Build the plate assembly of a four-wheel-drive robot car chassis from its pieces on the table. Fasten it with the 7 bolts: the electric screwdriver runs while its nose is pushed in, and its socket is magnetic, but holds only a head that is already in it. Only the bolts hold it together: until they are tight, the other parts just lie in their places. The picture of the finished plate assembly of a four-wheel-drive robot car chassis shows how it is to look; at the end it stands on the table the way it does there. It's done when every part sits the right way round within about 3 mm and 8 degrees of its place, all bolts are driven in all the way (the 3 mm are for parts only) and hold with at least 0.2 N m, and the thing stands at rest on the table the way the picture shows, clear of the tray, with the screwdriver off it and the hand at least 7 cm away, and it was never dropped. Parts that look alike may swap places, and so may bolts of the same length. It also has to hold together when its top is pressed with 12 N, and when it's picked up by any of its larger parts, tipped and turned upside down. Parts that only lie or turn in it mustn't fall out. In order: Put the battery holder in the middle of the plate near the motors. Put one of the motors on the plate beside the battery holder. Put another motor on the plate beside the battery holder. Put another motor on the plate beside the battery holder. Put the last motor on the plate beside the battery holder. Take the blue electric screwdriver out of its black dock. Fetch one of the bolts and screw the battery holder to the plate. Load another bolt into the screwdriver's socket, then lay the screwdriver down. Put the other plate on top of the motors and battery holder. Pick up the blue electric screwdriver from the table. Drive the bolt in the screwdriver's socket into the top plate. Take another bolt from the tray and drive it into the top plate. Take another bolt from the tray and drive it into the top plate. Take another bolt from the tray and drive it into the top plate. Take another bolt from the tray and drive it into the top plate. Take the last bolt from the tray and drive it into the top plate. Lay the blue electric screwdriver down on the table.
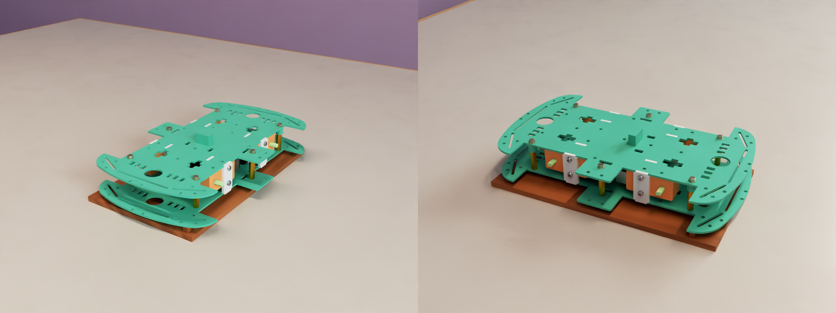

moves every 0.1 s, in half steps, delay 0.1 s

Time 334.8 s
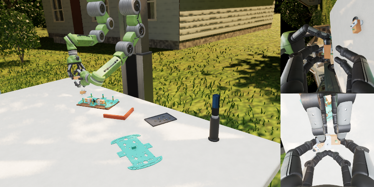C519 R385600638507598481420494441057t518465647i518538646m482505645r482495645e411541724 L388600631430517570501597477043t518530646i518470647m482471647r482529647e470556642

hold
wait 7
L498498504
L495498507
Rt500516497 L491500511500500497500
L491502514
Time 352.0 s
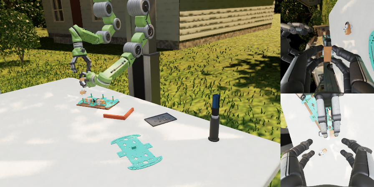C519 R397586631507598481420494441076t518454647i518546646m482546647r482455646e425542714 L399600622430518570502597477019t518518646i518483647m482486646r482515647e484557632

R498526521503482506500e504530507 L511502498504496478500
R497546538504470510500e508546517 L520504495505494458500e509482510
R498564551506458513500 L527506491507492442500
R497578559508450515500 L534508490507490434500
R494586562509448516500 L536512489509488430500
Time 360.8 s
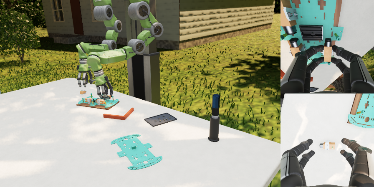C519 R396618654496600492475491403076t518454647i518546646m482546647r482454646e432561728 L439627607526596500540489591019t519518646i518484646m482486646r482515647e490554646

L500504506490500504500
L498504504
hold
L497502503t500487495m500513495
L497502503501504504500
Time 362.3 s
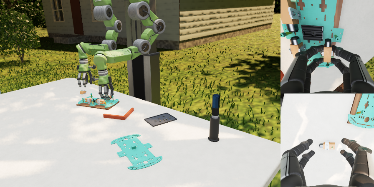C519 R396618654496600492475491403076t518454647i518546646m482546647r482454646e432561728 L439628608512599498538498592014t519515645i518486645m482488646r482512645e498555650

L501500499500508500500
L501498501m500510497
L501498501500498500500
hold
Lm500510496r500488495
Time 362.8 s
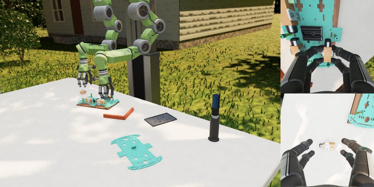C519 R396618654496600492475491403076t518454647i518546646m482546647r482454646e432561728 L439628608512599498541497591014t519515645i518486645m482488646r482513646e498555650

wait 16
Lm501510496
hold
Li501516493
Lr501488495
Lr501488495
Li501516493r501488495
Lt499490496i501516493m501511495r501488495
Li501516493m501511495r501488495
Li501516493m501510495r501488495
Lt500490496r501488495
Lt500492497i501512495m501508497r501491496
Lt500497499i500504499m500503499r500497499
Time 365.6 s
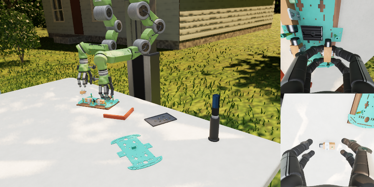C519 R396618654496600492475491403076t518454647i518546646m482546647r482454646e432561728 L439628608512599498541497591014t518515645i518486645m482488646r482512646e498555650

Lt500501500i500499500m500499500r500501500
Lt500501500i500499500m500499500r500501500
Lm500501500
Lm500500499
Lt500502500i500498500m500498500r500502500
Lr500503500
Lm500498500
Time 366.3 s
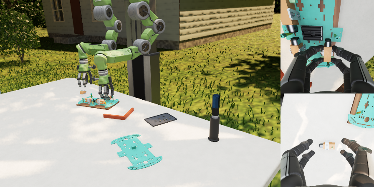C519 R396618654496600492475491403076t518454647i518546646m482546647r482454646e432561728 L439628608512599498541497591020t518518645i518483646m482486646r482515646e498555650

Lt500499500m500499500r500501500
Lt500500499i500498500m500498500r500502500
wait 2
Lt500500501
Lt500502501i500498500m500496500r500504500
Lt500509501i500491500m500488500r500511500
Lt500510501i500491501m500488501
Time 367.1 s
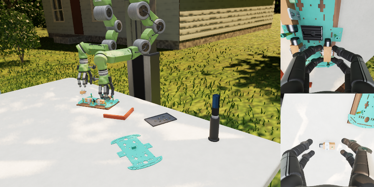C519 R396618654496600492475491403076t518454647i518546646m482546647r482454646e432561728 L439628608512599498541497591025t518520645i518479646m482481646r482520646e498555650

Lr500508501
hold
Li500498500
hold
L501498501
L501496501
L501494501
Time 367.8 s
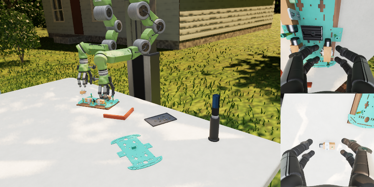C519 R396618654496600492475491403076t518454647i518546646m482546647r482454646e432561728 L439628608512599498541497591043t518529646i518470647m482471647r482530647e498555650

L500494500
hold
hold
hold
hold
hold
hold
hold
hold
hold
hold
hold
L501498501
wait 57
L501498501
L501494501
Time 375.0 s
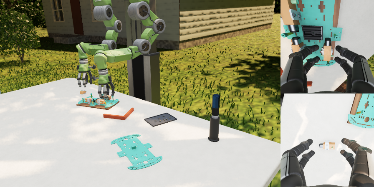C519 R396618654496600492475491403076t518454647i518546646m482546647r482454646e432561728 L439627608512599498541497591043t518529646i518470647m482471647r482530647e498555650

L501482499e501506501
L501468499
L501456499e501504501
Re500494500 L500448500e500502500
L501452501
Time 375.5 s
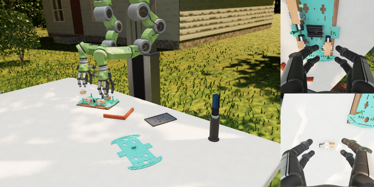C519 R396618653496600492475491403076t518454647i518546646m482546647r482454646e432562727 L439620608511599498541498591043t518529646i518470647m482471647r482530647e499555651

L500462500e497498497
L501478501
hold
hold
L500500500
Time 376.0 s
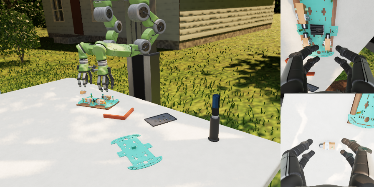C519 R396618654496600492475491403076t518454647i518546646m482546647r482454646e432562728 L439613608511599498541497591043t518529646i518470647m482471647r482530647e499555651

hold
L501498501
R501490501 L501490501
R501476501e500476500 L501476501e500476500
R500458500e499456499 L501460501e500458500
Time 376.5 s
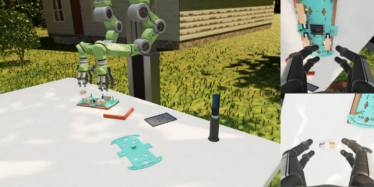C519 R396617654496600492475491403076t518454647i518546646m482546647r482454646e432562728 L439612608511599498541497591043t518529646i518470647m482471647r482530647e499554651

R500446500e499444499 L500446500e500444500
R501444501e500442500 L501442501e500442500
R501442501e500442500 L501442501e500442500
R501448501e500448500 L501450501e500450500
R501462501 L500462500
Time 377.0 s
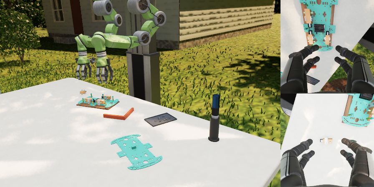C519 R396603653496600492475491403076t518454647i518546646m482546647r482454646e432548727 L439598608512599498541497591043t518529646i518470647m482471647r482530647e499541651

R501480501e500480500 L500480500e500480500
hold
hold
L501500501
hold
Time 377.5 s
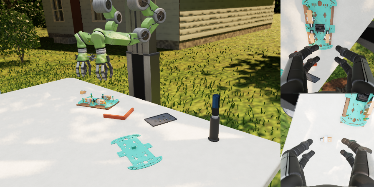C519 R396599654496600492475491403076t518454647i518546646m482546647r482454646e432543728 L439594608512599498541497591043t518529646i518470647m482471647r482530647e499536651

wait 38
R500506500 L500500494500504500500
R503514500 L501502480500510500500e490516495
R503530500e501510501 L501504459500522500500e481530488
R501548501 L500504435503534500500
R501558501 L500504414504544502500
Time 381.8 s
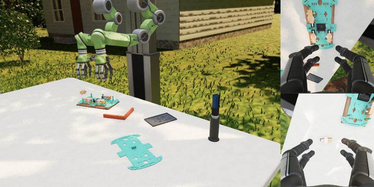C519 R396602653496600492475491404076t518454647i518546646m482546647r482454646e432545728 L439595604511599497548497588043t518529646i518470647m482471647r482530647e497539649

R503562500 L503508402504552502500
R503556500 L511512399503558503500
R503540500 L520512400503562503500
R503522500 L533512408503566503500i500501500r500499500
L545510413500568503500
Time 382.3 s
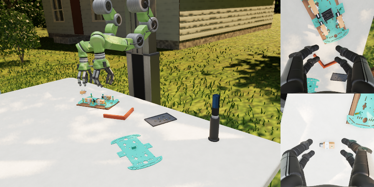C519 R396616653496600492475491403076t518454647i518546646m482546647r482454646e432549728 L441597580508600498582494557043t518529646i518470647m482471647r482530647e487544638

L560510424500570503500
L574512436500570503500
R500500503500498500500 L580512449500568503500
L580510460500564503500
L569508472501552501500
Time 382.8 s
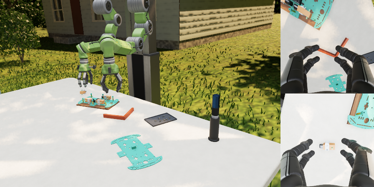C519 R396618653496600492476491403076t518454647i518546646m482546647r482454646e432549728 L457600561503600496600497500043t518529646i518471647m482471647r482529647e487549630

R501498501 L550504481500538500500
L530502492499522499500
L514500498
hold
hold
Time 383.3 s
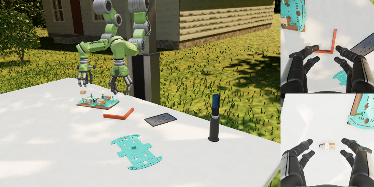C519 R396617653496600492476491403076t518454647i518546646m482546647r482454646e432549728 L469602556501600496595498470043t518529646i518471647m482471647r482529647e490551628

hold
hold
hold
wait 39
R500504503
R499514501500502500500
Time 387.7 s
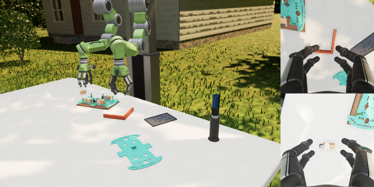C519 R396617653496600492476491403076t518454647i518546646m482546647r482454646e432549728 L469602556502600496596497471043t518529646i518471647m482471647r482529647e490551628

R496528501
R493542498500502500500
R492550500500502500500
R493544498
R499532499
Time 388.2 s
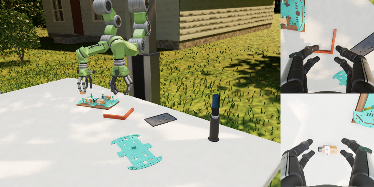C519 R395627653496600493475492404076t518454647i518546646m482546647r482454646e431552726 L469602556502600496596497471043t518529646i518471647m482471647r482529647e490551628

R500520500
R500510500
hold
hold
Rt500501500i500498500m500498500r500502500
Rt500504500i500495500m500495500r500505500
